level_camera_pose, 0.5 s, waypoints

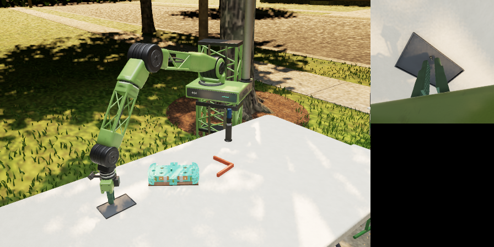R -347 867 1096, 0 100 0, -2 0 100, 13. Base. Camera 1641, -1 41 91, 100 2 0
R413717524500600500498500600013 B500500500

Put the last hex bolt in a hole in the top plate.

R413720524500600500498500600016
